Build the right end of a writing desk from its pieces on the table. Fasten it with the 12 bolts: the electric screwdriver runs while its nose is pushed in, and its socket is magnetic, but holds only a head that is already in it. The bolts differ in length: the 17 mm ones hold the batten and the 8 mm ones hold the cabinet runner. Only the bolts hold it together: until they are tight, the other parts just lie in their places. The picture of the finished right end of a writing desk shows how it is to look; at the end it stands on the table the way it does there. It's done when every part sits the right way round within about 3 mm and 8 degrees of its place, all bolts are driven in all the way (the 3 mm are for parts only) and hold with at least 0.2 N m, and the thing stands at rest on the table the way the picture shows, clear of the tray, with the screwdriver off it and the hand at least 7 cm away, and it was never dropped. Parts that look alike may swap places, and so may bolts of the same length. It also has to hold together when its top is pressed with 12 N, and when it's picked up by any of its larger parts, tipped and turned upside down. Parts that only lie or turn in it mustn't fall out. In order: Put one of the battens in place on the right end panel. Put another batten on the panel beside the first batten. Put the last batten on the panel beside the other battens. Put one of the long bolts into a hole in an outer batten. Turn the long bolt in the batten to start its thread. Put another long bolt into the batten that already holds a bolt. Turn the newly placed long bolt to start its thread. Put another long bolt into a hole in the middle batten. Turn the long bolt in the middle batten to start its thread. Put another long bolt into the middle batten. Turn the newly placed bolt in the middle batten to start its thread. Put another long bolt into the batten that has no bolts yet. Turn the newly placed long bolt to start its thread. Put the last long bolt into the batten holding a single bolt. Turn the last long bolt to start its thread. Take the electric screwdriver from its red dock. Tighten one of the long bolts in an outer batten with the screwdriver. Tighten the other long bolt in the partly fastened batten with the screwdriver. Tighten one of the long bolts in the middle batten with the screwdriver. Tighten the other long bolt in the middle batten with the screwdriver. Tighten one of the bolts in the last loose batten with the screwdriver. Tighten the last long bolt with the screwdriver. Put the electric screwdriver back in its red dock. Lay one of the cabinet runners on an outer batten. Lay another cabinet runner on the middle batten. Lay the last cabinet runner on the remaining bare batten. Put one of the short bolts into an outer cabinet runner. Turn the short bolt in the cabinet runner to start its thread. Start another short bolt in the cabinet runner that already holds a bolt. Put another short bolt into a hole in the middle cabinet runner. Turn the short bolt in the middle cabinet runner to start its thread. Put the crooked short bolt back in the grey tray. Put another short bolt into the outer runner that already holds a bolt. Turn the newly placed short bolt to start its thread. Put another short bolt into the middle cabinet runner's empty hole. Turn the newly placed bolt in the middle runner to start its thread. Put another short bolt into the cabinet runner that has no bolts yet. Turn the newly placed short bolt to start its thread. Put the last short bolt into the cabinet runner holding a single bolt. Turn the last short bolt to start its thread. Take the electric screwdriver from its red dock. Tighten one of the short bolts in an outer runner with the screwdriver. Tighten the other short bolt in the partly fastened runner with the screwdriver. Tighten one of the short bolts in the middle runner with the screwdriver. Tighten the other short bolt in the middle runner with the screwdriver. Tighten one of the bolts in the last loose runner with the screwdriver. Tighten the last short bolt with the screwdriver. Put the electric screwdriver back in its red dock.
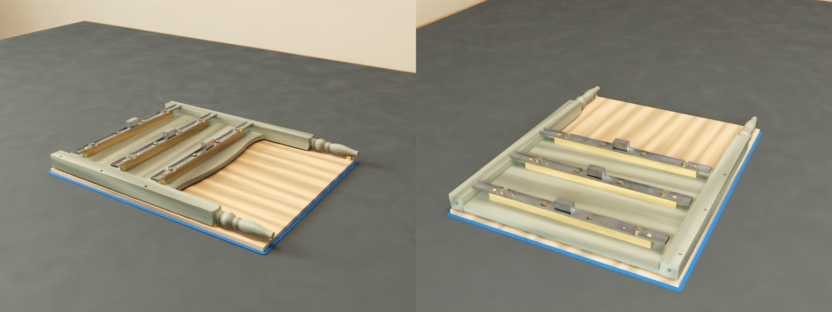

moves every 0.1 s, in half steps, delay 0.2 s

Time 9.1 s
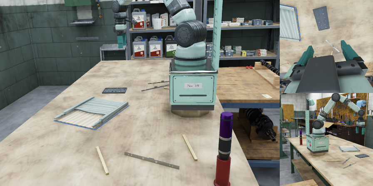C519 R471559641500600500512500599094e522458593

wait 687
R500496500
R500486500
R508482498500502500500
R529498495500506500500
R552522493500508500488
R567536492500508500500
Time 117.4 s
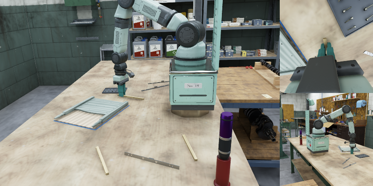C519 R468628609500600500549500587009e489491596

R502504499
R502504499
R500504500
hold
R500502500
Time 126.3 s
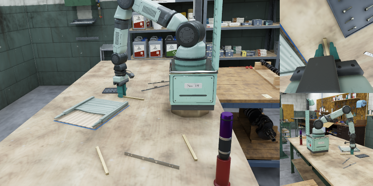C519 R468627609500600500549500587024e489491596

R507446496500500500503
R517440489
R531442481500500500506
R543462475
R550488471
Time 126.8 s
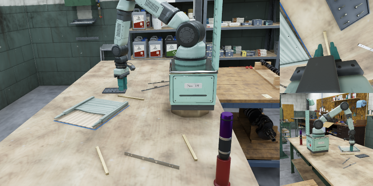C519 R472614607500600500549500587030e495478592

R543512475
R529526482
R518530487
R510526493
R505520496
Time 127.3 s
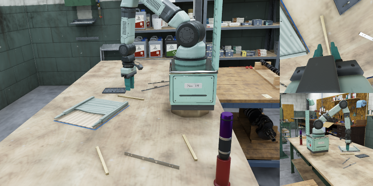C519 R482617601500600500549500587030e496478592

R502516499
R500514500
R500510500
R500506500
hold
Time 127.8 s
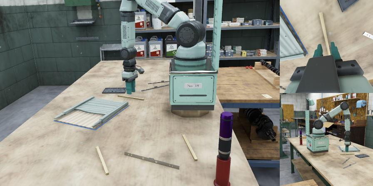C519 R483621600500600500549500587030e494482594

hold
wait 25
R500502500502500499503
R500502500505500497500
R503502501510500493496
R504504503515500490500
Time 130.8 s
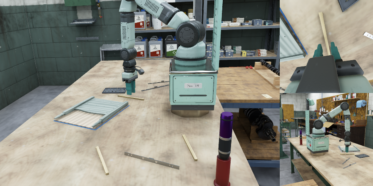C519 R483621601501600502549498587033e492482592

R503506505517500489500
R503506505517500489500
R503506505516500492496
R502504504514500493500
R501504502511500495500
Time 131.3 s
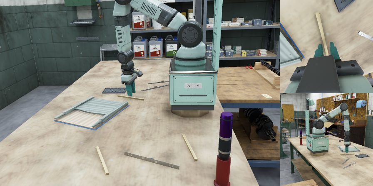C519 R483623602510598518548480585022e483486574

R503506501508500494500
R504508503
R501510502502498499500
R501510502
R500508500
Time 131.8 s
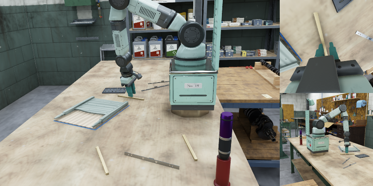C519 R484625602513597522547474584022e480490566

R500506500
R500504500
R503504501
hold
R500504500
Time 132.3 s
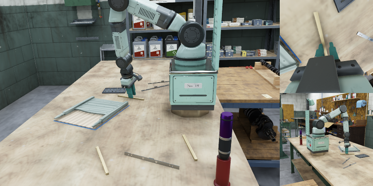C519 R484626603513597522547474585022e479491567

R500500500
hold
hold
hold
hold
hold
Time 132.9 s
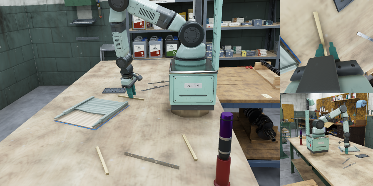C519 R484626603513597522547474585022e479491567

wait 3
R499502498
R499504498
hold
hold
R499504498
R498504496
R498504496
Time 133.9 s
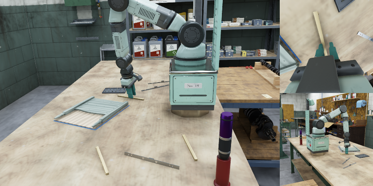C519 R484626602513597522547474585022e479491567

R498504496
hold
R499502498
R499504498
hold
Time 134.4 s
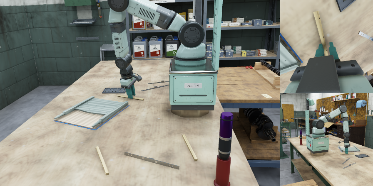C519 R483627601513597522547474585022e479491566

R500504500
R500504500
R500504500
hold
R499500498
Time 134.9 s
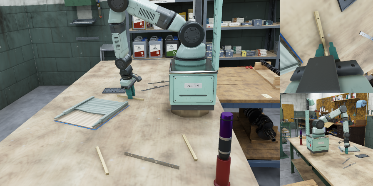C519 R483627601513597522547474585022e478492566

hold
R498498496
R498498496496500502504
R498500496487500506500
R499502498479500512500
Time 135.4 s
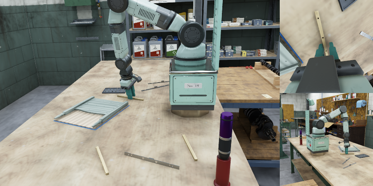C519 R483627600513597522547475585022e479492566

R497504499476500514500
R497504499477500513500
R499504498481500511500
R499504498488500508500
R499502498493500504500
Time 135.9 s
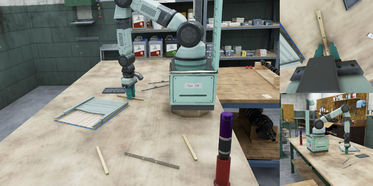C519 R483628600502600503548497587026e488488592

hold
hold
R500500500
hold
hold
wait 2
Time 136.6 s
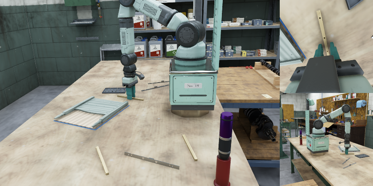C519 R482629599500600500548500588026e490489596

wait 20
R500500500500500500494
hold
hold
R500500500500500500494
hold
R500500500500500500495
hold
R500500500500500500497
